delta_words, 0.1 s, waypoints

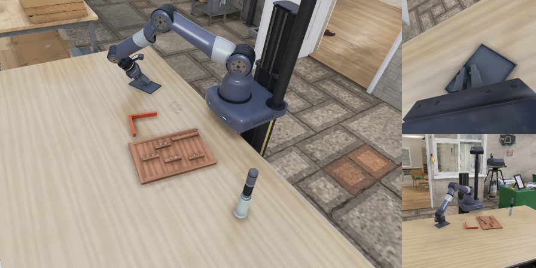R -222 861 1332, 61 76 24, 37 0 -93, 12. Base. Camera 1641, 6 68 73, 100 -8 0

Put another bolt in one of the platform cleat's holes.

R down 3 near 1 tipaway 0 close 12 B500500500
